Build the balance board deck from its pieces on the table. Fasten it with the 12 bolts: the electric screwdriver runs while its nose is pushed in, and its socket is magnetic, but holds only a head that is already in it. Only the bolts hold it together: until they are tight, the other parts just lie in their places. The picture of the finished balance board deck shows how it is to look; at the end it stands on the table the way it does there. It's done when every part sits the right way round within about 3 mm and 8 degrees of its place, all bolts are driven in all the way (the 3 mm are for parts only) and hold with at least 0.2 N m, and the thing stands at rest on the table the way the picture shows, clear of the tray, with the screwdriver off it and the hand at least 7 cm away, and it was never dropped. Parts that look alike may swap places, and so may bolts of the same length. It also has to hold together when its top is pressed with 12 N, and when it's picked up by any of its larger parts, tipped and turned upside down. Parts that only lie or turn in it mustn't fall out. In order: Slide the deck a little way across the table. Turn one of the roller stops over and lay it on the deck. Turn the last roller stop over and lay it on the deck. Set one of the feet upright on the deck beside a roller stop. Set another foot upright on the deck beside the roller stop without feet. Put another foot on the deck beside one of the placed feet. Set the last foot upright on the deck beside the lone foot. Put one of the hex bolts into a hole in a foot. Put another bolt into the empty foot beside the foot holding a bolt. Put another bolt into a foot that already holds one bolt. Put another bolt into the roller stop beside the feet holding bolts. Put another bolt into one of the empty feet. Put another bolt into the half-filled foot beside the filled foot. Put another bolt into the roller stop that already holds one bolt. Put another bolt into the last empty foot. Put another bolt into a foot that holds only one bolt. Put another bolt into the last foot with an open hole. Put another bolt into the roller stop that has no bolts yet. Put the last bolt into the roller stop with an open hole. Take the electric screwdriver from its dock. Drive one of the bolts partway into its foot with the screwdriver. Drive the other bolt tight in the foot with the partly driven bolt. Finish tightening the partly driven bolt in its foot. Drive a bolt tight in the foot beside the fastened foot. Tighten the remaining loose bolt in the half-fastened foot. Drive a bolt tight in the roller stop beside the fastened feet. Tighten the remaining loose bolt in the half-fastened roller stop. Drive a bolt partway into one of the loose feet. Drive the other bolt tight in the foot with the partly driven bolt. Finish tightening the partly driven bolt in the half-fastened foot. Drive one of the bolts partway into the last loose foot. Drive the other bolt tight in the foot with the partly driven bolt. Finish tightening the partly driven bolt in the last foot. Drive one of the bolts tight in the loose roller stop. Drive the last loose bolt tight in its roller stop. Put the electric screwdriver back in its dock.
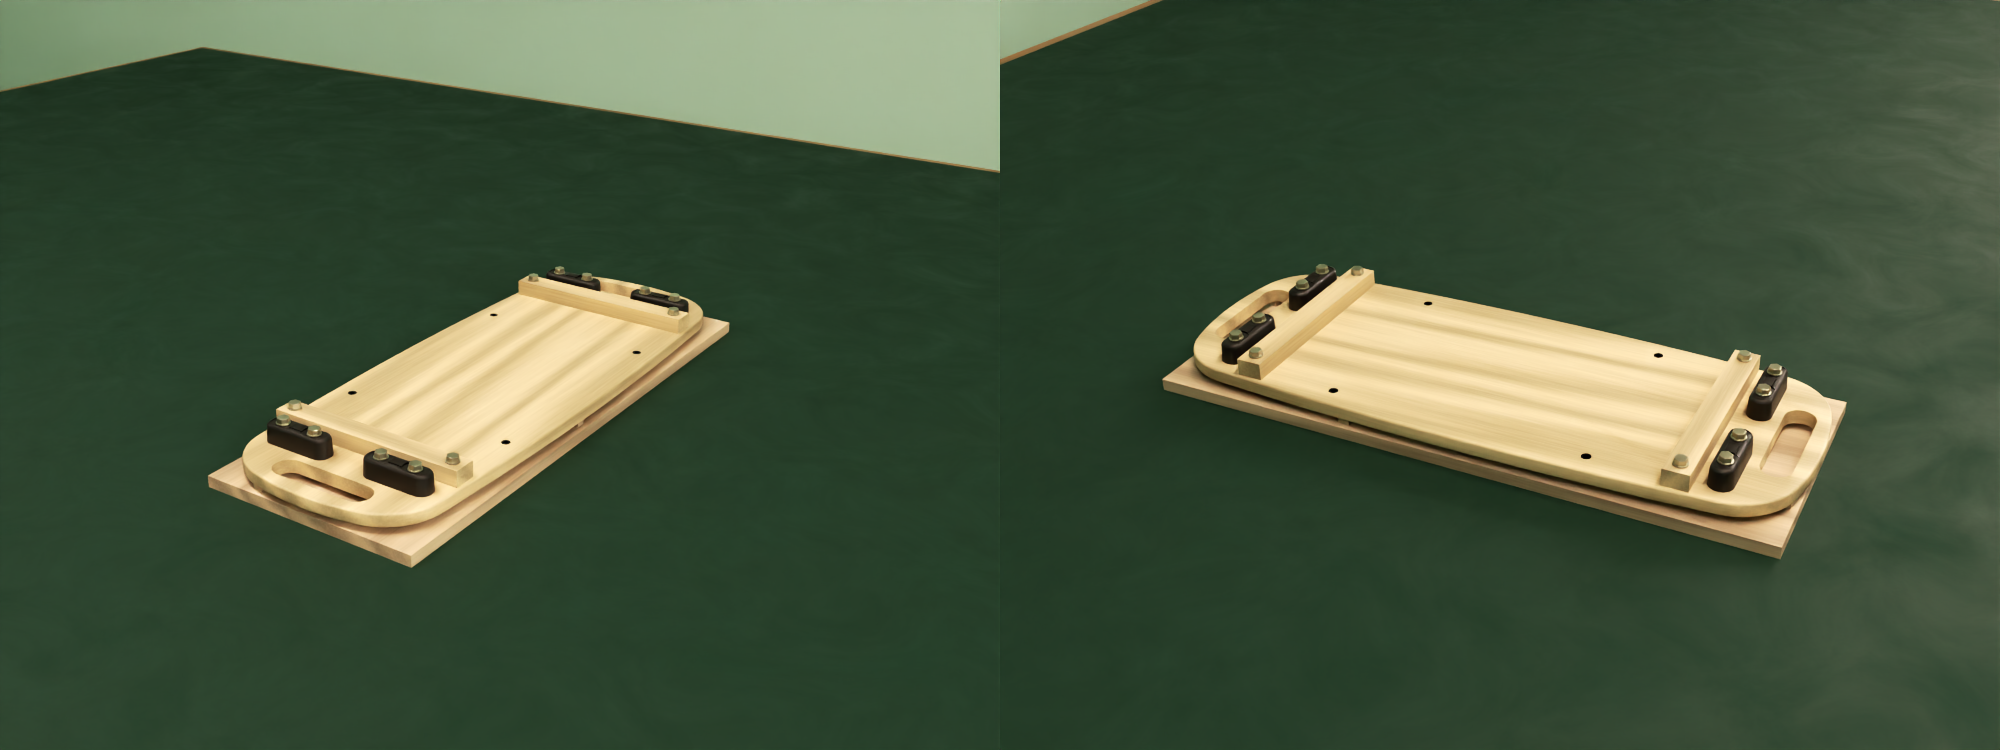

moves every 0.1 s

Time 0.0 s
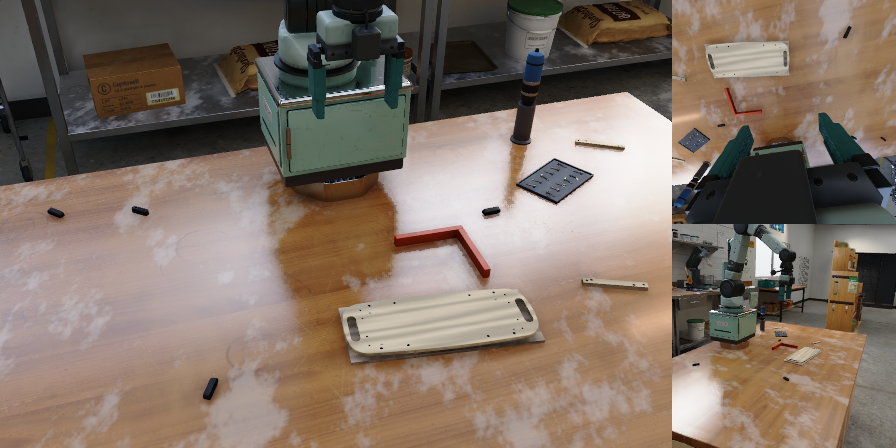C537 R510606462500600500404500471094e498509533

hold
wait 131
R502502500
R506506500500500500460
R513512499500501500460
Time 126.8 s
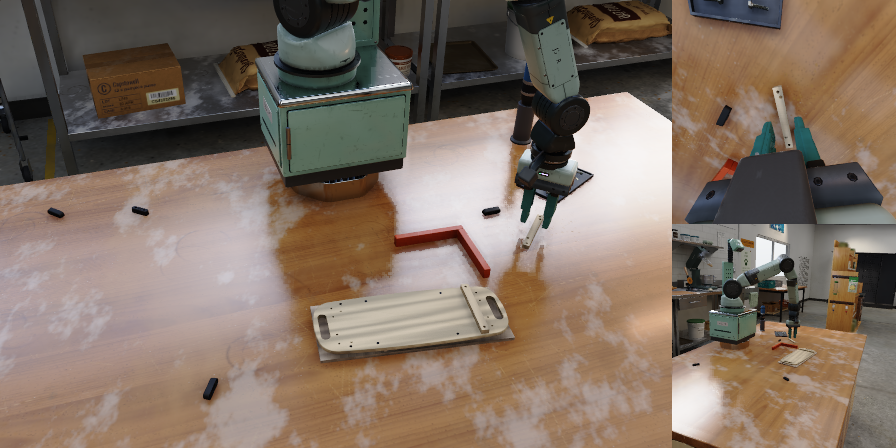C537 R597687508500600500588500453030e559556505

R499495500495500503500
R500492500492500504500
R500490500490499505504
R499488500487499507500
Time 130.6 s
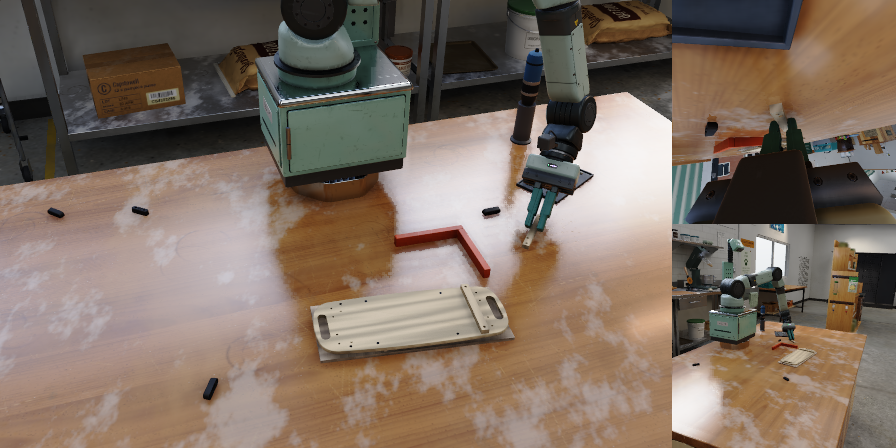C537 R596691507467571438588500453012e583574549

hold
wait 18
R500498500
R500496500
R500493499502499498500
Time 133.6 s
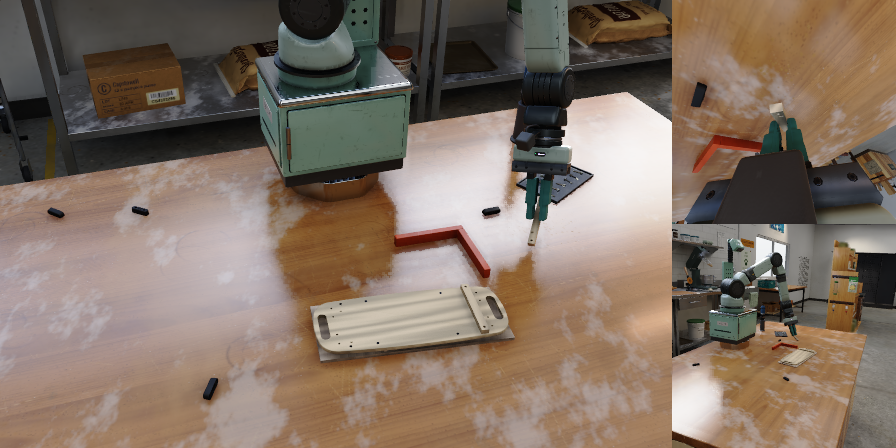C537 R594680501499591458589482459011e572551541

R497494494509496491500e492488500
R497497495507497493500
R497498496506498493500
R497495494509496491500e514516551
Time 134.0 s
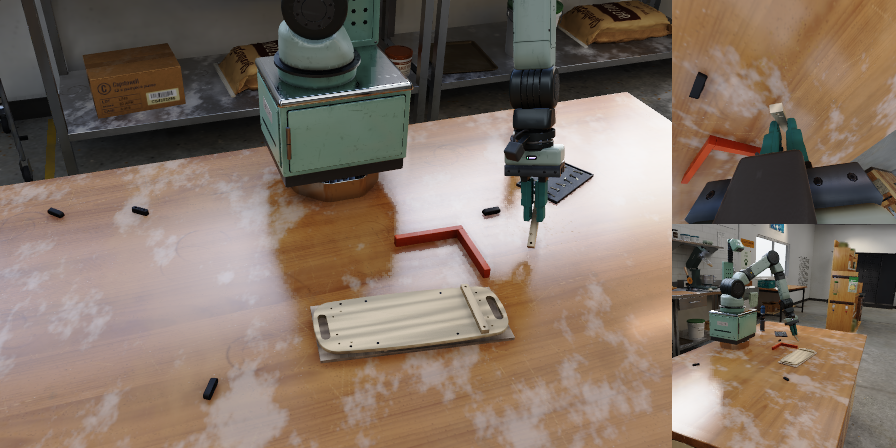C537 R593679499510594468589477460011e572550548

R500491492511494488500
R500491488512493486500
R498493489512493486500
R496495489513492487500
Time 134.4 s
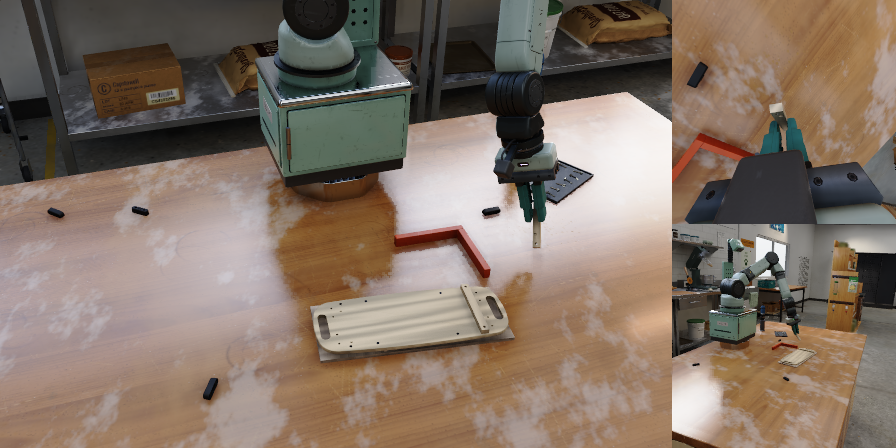C537 R592676495530594486587467464011e574553550

R496496489513491488500
R497497490514490489500
R497497490514490490500
R496497490514489493500
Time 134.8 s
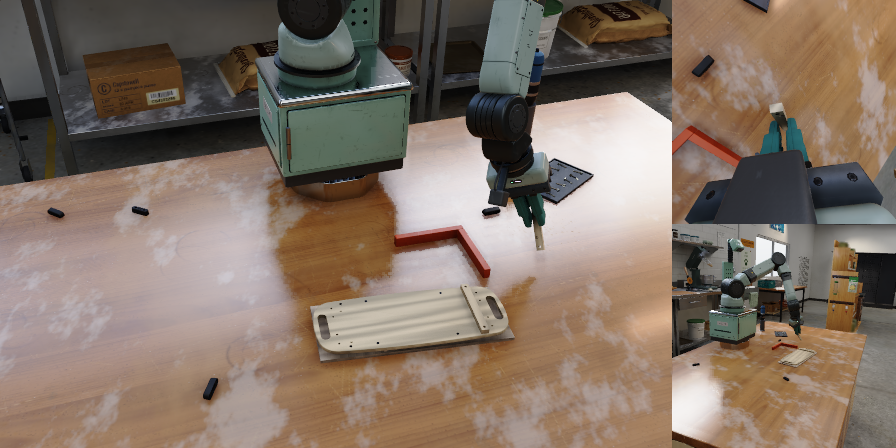C537 R591674491544589509586460469011e571554532

R496498489514488494500e493513460
R496499489514488497500
R496499489514488499500
R496499490514488503500
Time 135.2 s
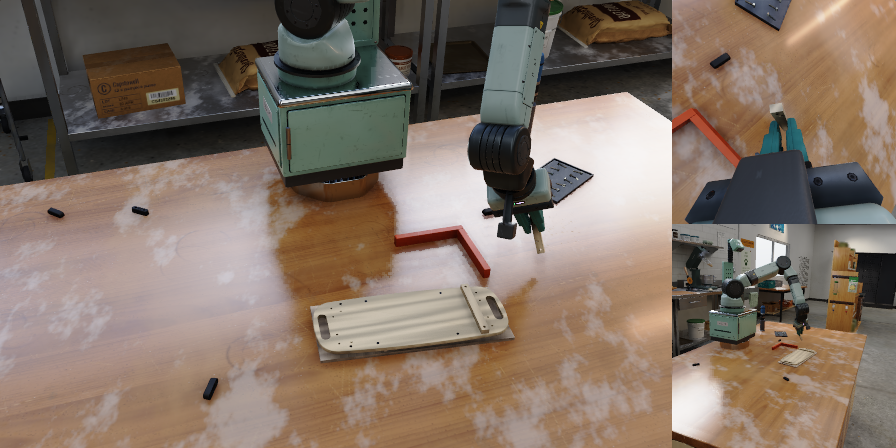C537 R589674486544583534590463476011e568559517

R496500491514488505500
R496501490514488508500
R497502490513489510500
R497503490512491512500
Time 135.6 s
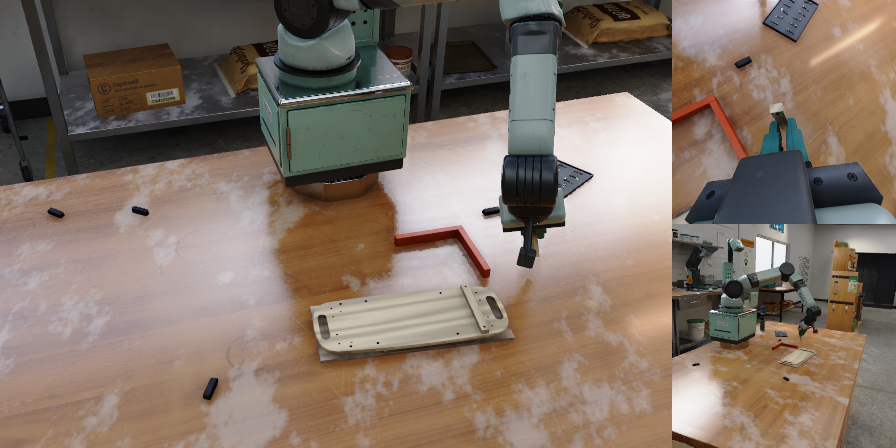C537 R588674482526579556597478486011e568569508

R496505490511492512500
R496506491510493512500
R496506493509494511500
R498507495507496509500
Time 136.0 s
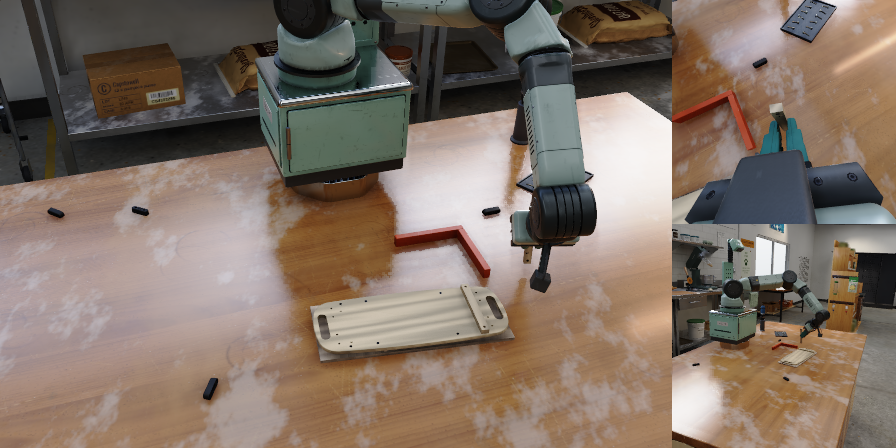C537 R586676479508573568600496493011e568582502

R499508496505498507500
R501508498503499503500
R501507499
R501505500500500500500
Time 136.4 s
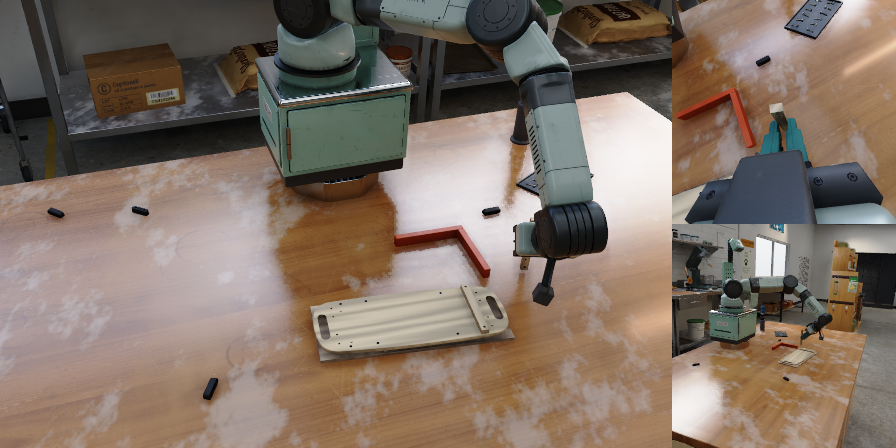C537 R586679478504570571600500495011e567589499

hold
R500501500
R500501500
hold
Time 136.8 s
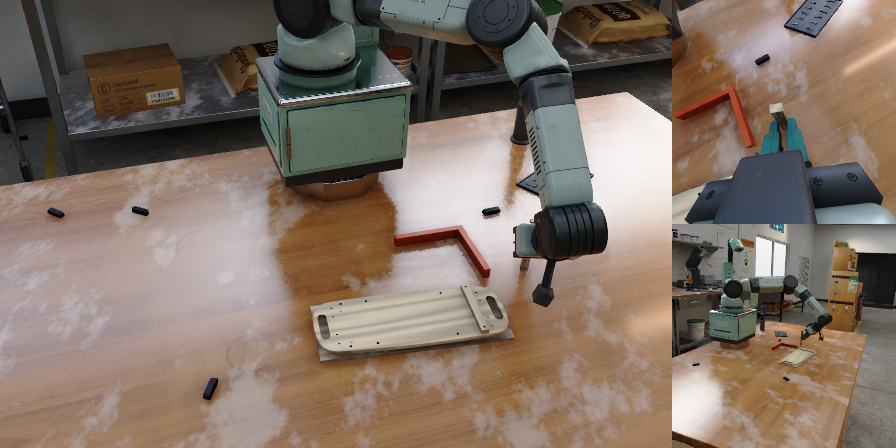C537 R586680478503571571600501495011e567590499

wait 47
R500501500
hold
R500501500
hold
R500501500
hold
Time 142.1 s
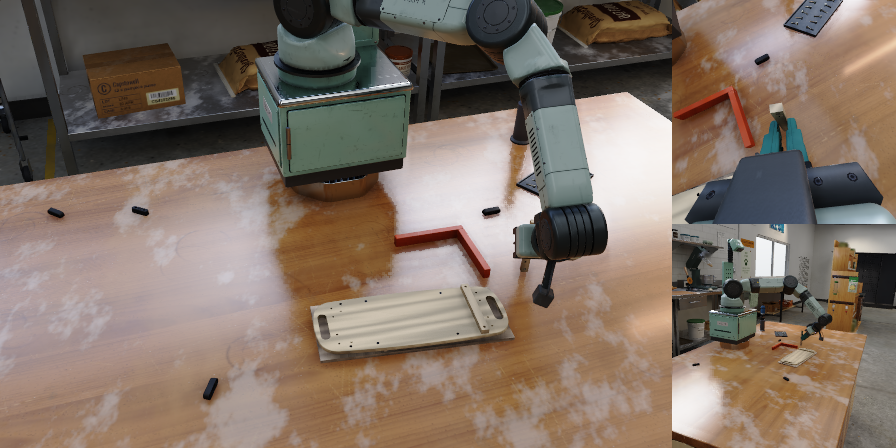C537 R586680478503571571600501495011e567590499

R500501500
R500501500
hold
R500501500
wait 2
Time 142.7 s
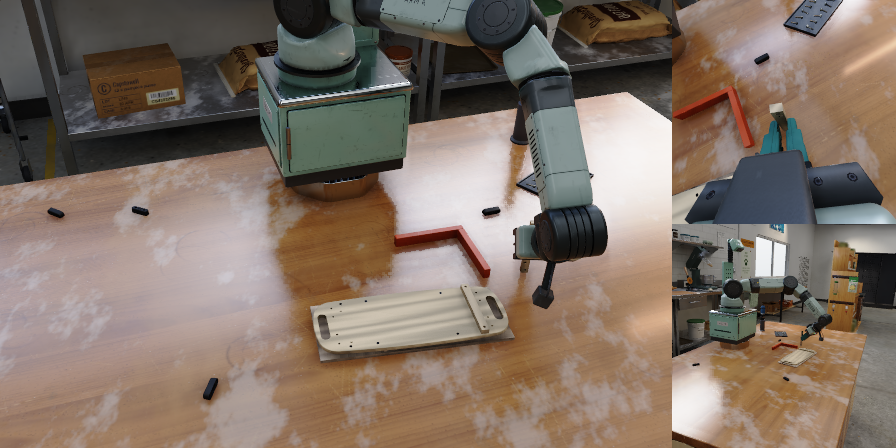C537 R586680478503570571600500495011e567590499

hold
hold
hold
Re497497496
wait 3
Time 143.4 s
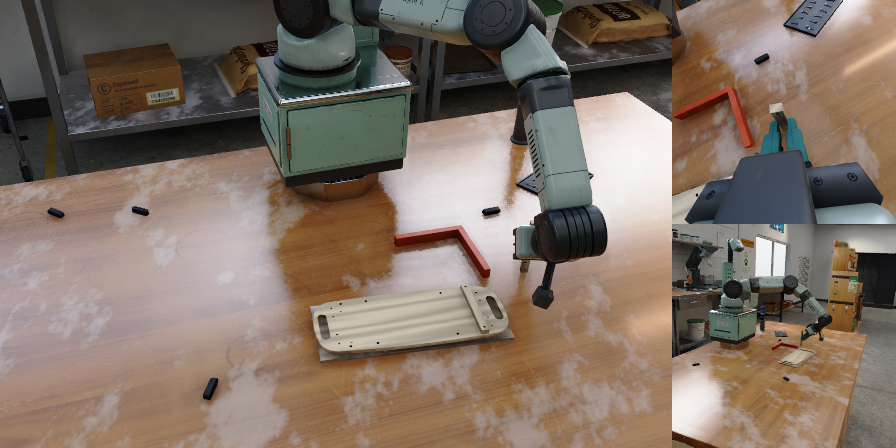C537 R586680478504570571600500495011e566589498

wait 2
R500501500500500500514
R500501500500500500504
R500501500500500500505
hold
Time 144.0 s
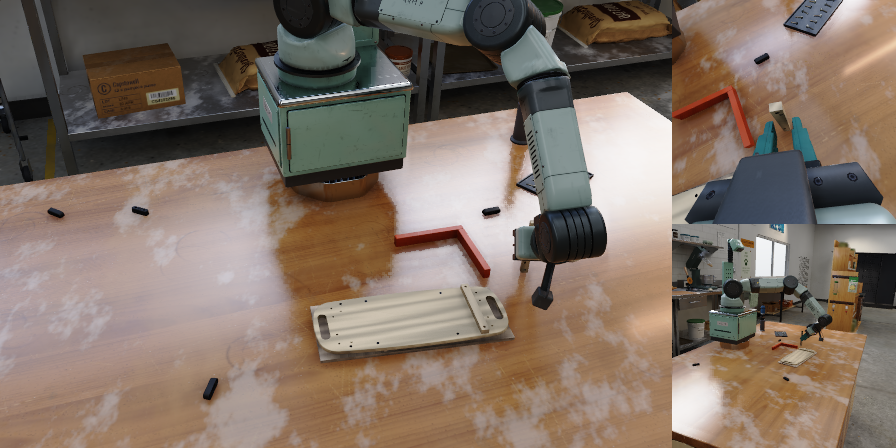C537 R586681478504570571600500495017e566590498

hold
hold
R500499500500500500506
hold
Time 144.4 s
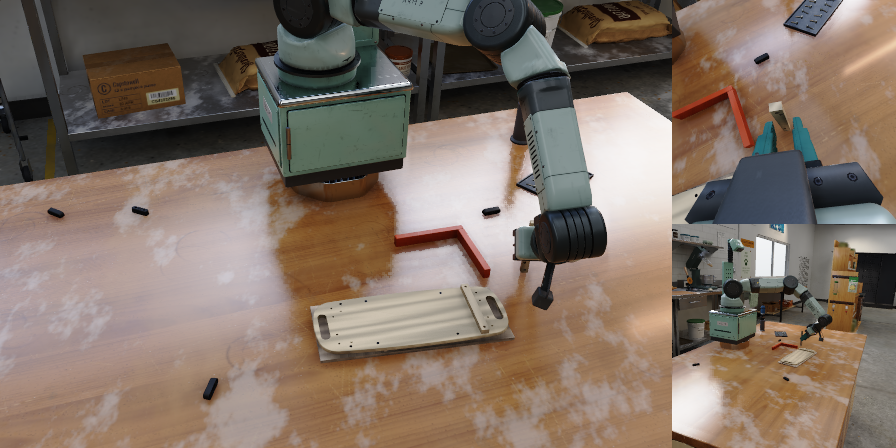C537 R586681478504570571600500495026e566590498

R500500500
hold
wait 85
R500500500499500500500
R500500501498500500500
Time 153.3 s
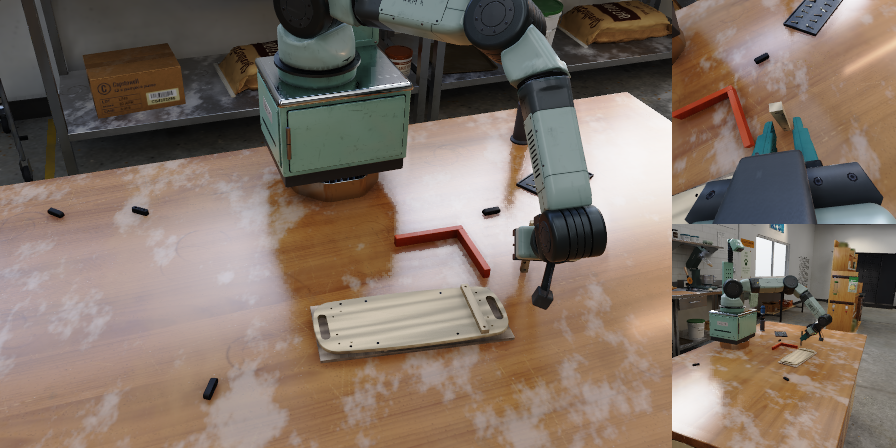C537 R586681478504570571600500495026e566590498

R501500501495500500530
R500500500492500501500
R500500500489500501500
R500501501487500501500
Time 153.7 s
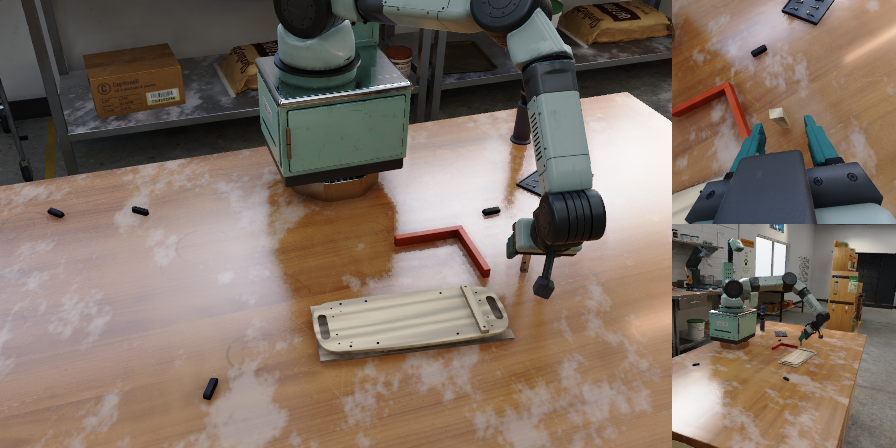C537 R586681478503579562600501494056e569585502

R501501500485500500500
R500500500483499501500
R499500500483500501500
R500500500483500501500
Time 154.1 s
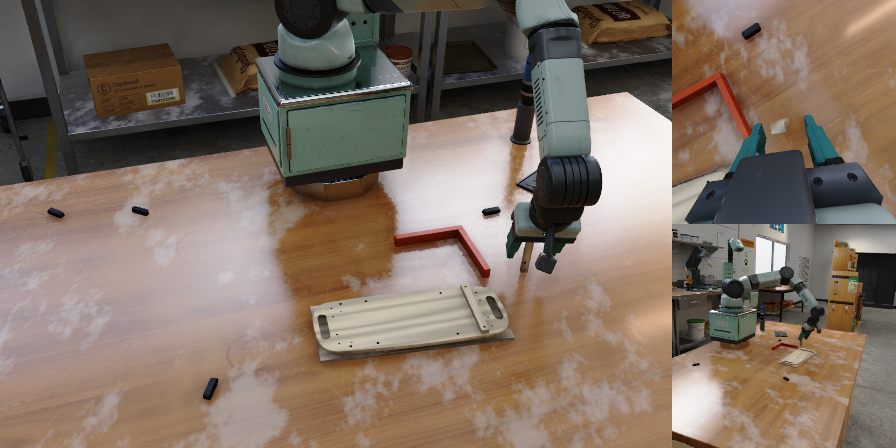C537 R586681478502591542600500494056e573576513

R500501500483500501500
R500500500483500501500
R500500501483500501500
R500500501483500501500
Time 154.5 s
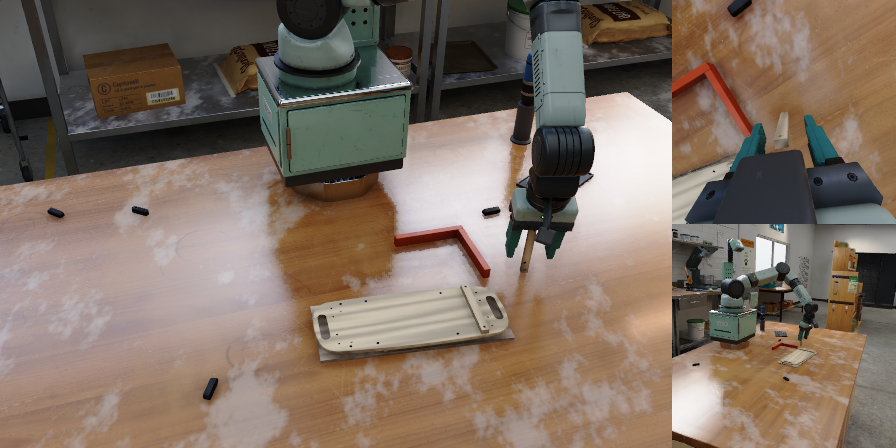C537 R586681478501598522600500494056e577570525

R500501502483500501500
R500500500483500501500
R500500500483499501500
R500500502483499501500
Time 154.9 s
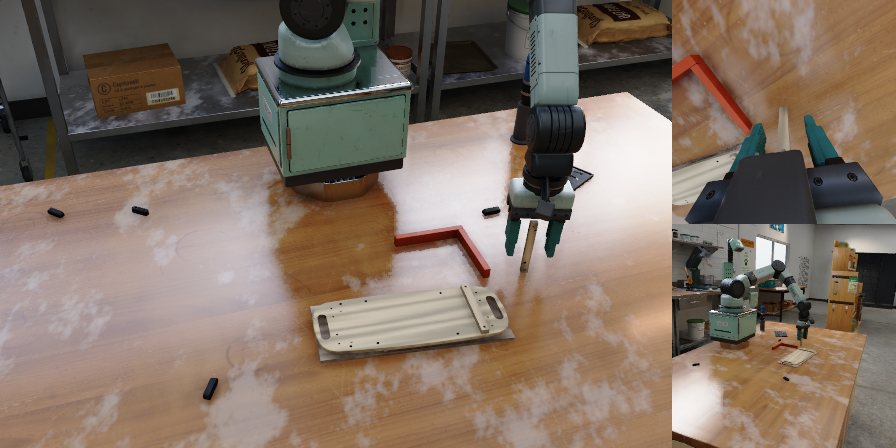C537 R586682478499600495600500495056e579566538

R500501502483500501500
R500500500483500501500
R500500500484500501500
R500500501483500501500
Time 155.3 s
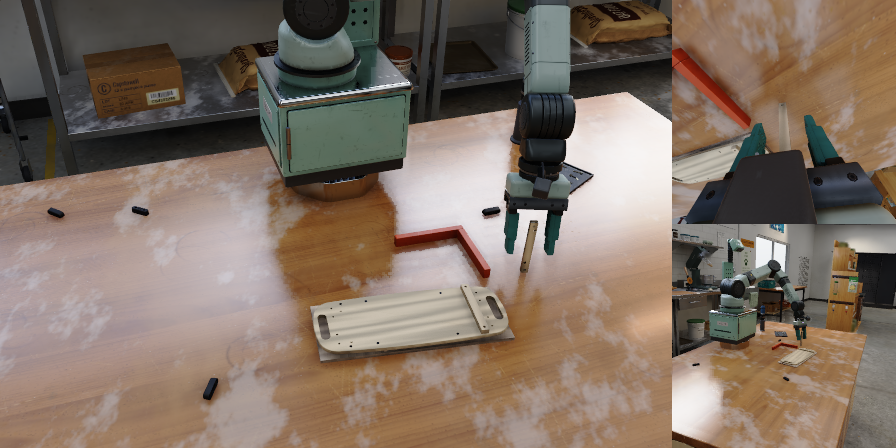C537 R586682479498596472600501495056e580566550

R500500501483500501500e503508531
R500500501483500501500
R500500501483500501500
R501500501483500500500e502514528
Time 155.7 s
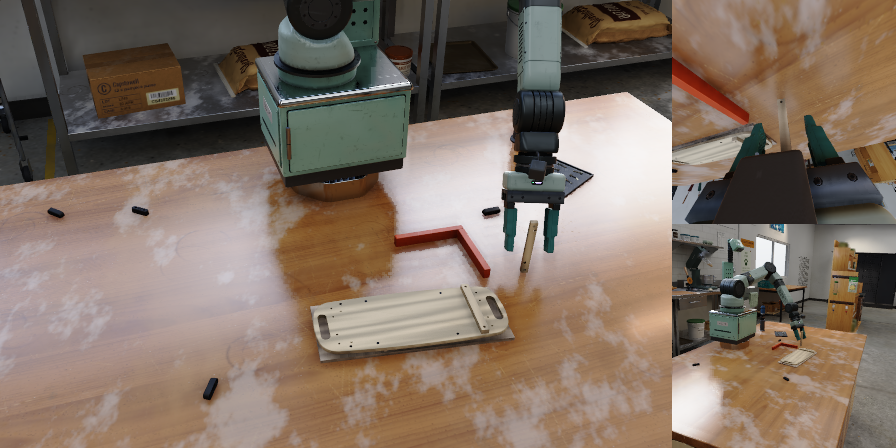C537 R586682479497586450600501495056e582570561

R501501501483500500500
R501500500483500501500
R500499500483500501500
R500499500483500501500
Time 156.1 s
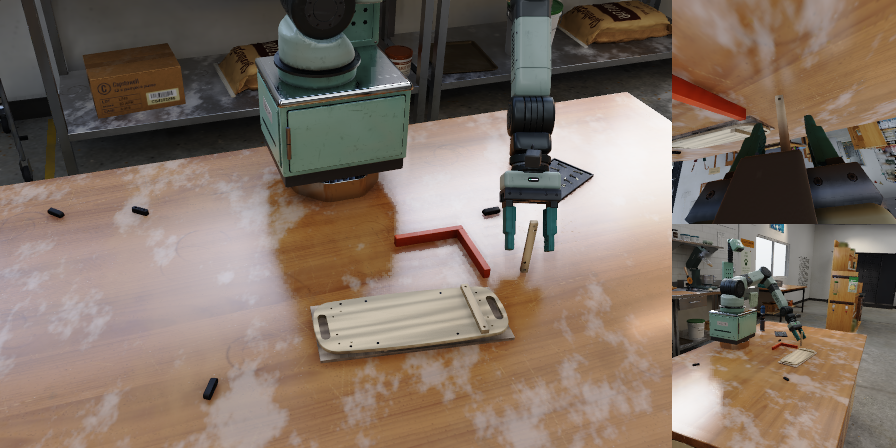C537 R586682479496572430600500495056e582578574

R500500501483500501500e498526526
R500500501483500500500e498524520
R501500501483500501500
R501499500483500501500e498523513
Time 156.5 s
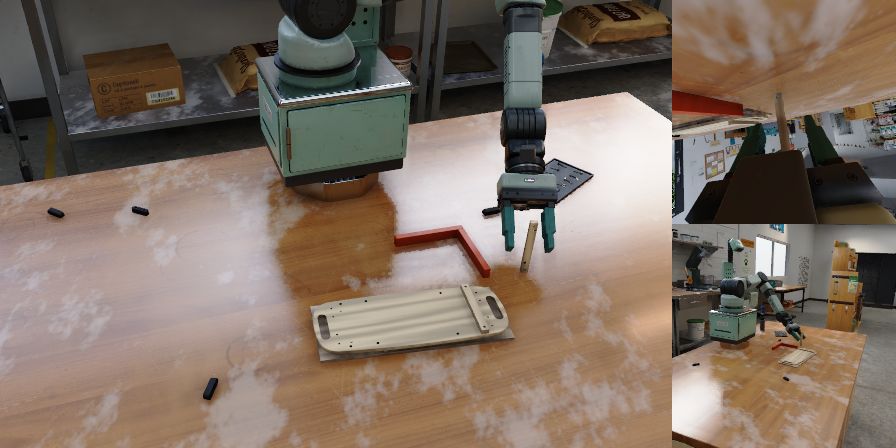C537 R587681479496555417600500495056e582587582

R500499501484500501484
R501500502484499500500
R500500501485500500500
R500500501488500501500
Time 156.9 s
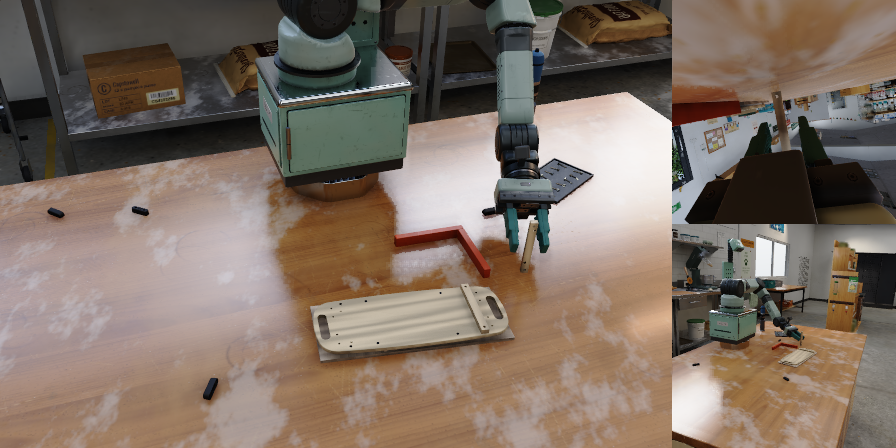C537 R587681479495536407600500495040e581598587

R500499501491500501500
R500499501494500500500
R499500500496500500500
hold
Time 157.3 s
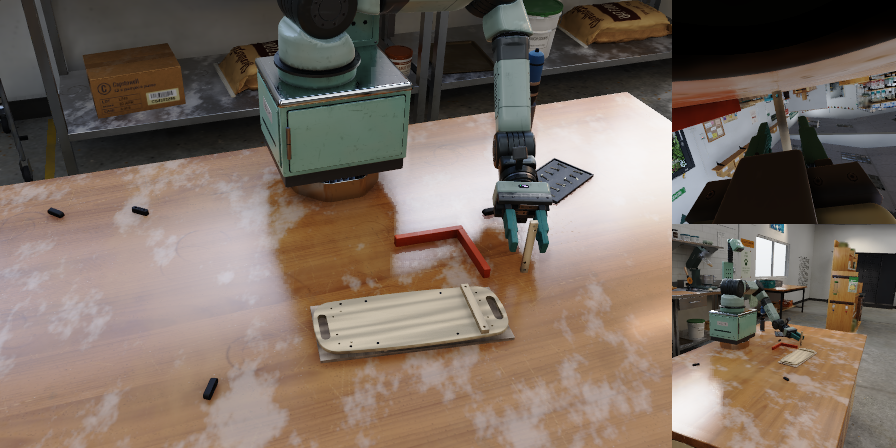C537 R586681480495526403600500495040e580603588

hold
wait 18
R500500500500500500460
hold
hold
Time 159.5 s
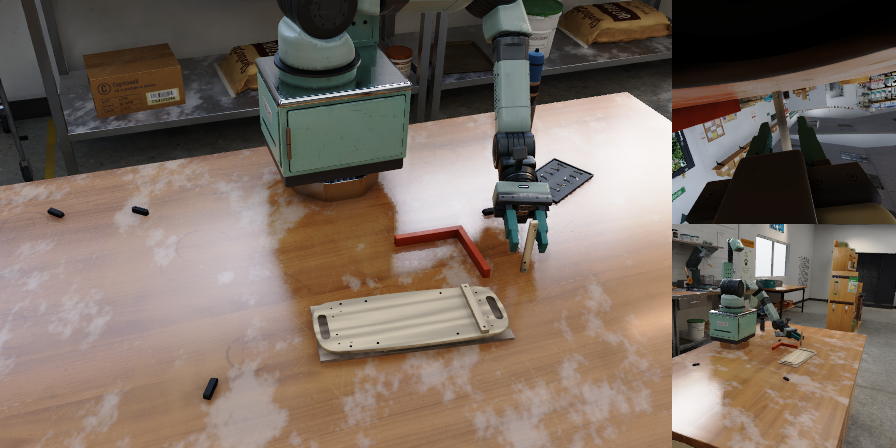C537 R586681480495526403600500495038e580603588

hold
hold
hold
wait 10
R500499500
